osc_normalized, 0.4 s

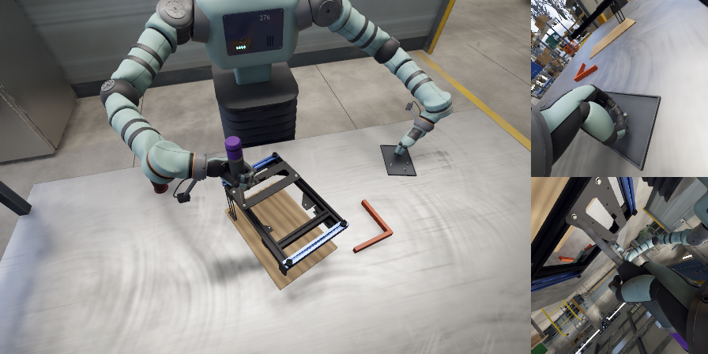R 622 -93 269, 70 70 -17, -72 67 -20, 0, tips 31 55 85, 16 28 62, 5 27 61. L 395 461 10, -11 -9 -99, -61 79 0, 0, tips 15 -34 90, 16 -45 91, 5 -37 55. Base. Camera 993 -133 744, -63 10 -77, 20 98 -4

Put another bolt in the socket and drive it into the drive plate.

[-0.002, -0.003, 0.018, 0.000, 0.000, 0.000, 1.00, -0.009, -0.005, 0.001, 0.010, 0.000, 0.000, 0.000, 0.000, 0.000, 0.013, -0.014, 0.026, -0.014, 0.008, 0.028, 1.00, 0.000, 0.000, 0.000, 0.000, 0.000, 0.000, 0.000, 0.000, 0.000, 0.000, 0.000, 0.000]
